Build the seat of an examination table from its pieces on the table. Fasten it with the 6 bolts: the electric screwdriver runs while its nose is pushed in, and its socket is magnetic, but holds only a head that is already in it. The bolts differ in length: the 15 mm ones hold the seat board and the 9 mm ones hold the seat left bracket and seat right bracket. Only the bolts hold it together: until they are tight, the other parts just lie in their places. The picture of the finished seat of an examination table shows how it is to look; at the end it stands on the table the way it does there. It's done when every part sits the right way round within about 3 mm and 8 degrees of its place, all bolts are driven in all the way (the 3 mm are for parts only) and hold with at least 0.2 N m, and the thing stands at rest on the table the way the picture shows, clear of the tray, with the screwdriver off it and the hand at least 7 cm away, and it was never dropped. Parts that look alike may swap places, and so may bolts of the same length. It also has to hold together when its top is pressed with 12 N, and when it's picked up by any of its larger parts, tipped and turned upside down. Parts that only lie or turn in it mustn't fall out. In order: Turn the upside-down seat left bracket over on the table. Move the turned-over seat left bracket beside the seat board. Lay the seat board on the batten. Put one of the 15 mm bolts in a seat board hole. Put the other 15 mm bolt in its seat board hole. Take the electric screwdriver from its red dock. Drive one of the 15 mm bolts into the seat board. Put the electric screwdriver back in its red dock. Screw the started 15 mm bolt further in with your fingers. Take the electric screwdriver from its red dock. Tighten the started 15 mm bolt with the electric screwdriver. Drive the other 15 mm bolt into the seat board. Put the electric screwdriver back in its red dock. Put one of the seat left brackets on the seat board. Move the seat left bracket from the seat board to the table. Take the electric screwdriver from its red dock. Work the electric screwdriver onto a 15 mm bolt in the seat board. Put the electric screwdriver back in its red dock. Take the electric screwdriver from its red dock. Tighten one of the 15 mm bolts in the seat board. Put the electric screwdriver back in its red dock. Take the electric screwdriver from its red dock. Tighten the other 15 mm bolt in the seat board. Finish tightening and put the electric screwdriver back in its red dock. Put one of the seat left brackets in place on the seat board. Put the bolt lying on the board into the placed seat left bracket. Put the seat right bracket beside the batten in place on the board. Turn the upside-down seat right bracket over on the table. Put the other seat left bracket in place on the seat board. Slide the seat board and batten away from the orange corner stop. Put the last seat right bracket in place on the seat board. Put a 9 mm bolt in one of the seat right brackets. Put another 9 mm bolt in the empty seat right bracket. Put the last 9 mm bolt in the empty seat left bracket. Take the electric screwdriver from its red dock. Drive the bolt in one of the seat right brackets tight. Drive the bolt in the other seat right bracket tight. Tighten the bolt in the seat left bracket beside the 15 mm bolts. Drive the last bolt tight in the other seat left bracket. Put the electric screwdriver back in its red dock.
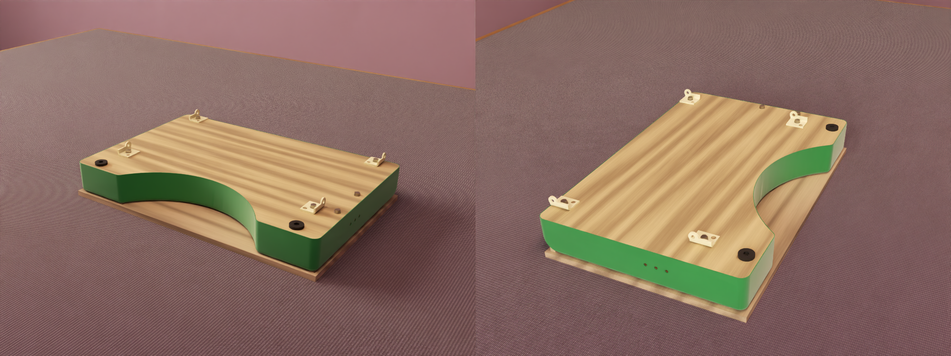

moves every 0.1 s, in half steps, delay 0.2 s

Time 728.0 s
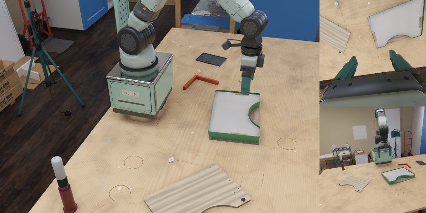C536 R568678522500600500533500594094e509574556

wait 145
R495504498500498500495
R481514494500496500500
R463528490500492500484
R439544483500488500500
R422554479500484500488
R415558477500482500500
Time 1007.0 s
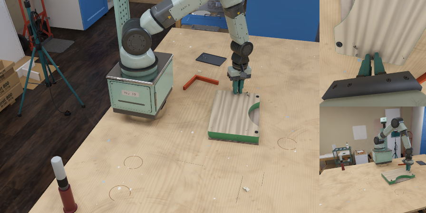C536 R577737599500600500402500482013e546604586

hold
hold
hold
hold
hold
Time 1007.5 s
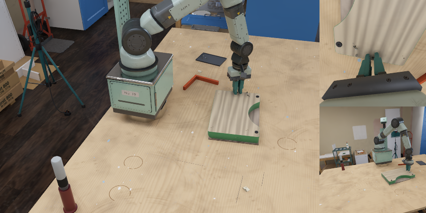C536 R577737599500600500402500482013e546604586

hold
hold
R498500501
R498500501500500500486
R500498500
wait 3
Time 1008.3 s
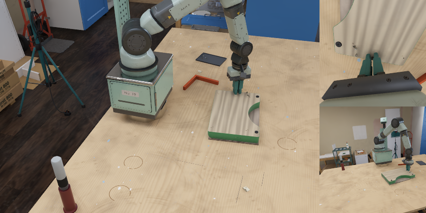C536 R577737599500600500402500482006e545604586

R500498500
R500496500
hold
hold
hold
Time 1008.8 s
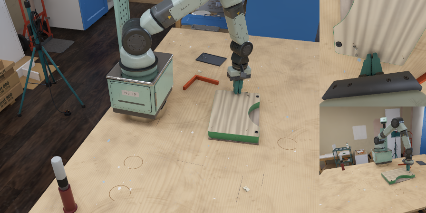C536 R577737599500600500402500482006e545604586

hold
hold
hold
hold
R500496500500502500500
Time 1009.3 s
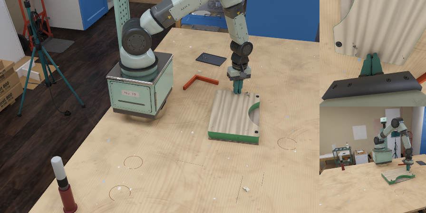C536 R577737599500600500402500482006e545604586

R500496500500538500500
R500496500500582500500
R500496500500608500500
R500496500500614500500
R500498500500614500500
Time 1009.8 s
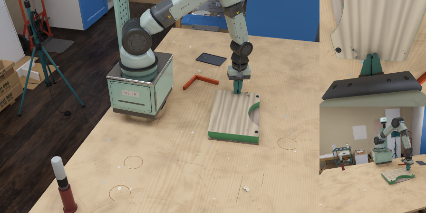C536 R577737599500600500402500519006e545604590

R500498500500618500500
R500496500498616501500
R500496500498616501500e489500546
R500496500500614500500
R499498498500616500500
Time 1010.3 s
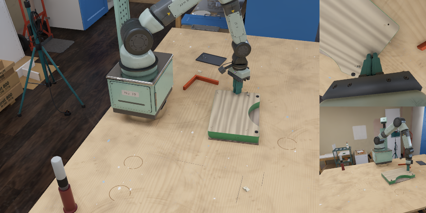C536 R577737599500600500467500594006e543604600

R499498498500616500500
R501496497500614500500
R499496498498614501500e486510551
R499498498498614501500
R500500500498614501500
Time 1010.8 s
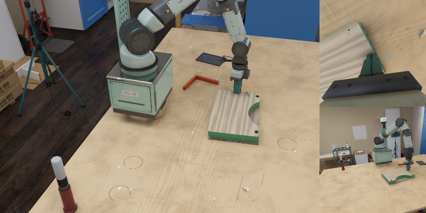C536 R577737599500600500565499576006e541605610

R499498498500616500500
R499498498497616499500
R499496498497618499500
R499498498498614501500
R499498498500616500500e484524546
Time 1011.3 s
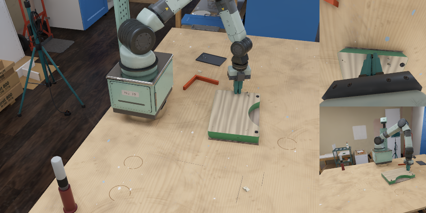C536 R577737599500600500599500484006e538610621

R500496500498616501500
R500496500498616501500
R500496500498618501500
R500498500500614500500
R500498500500580500500
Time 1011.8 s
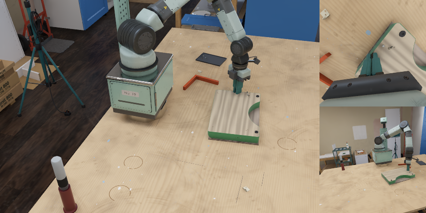C536 R577737599500600500537500407006e534616631

R499498498500536500500
hold
hold
hold
hold
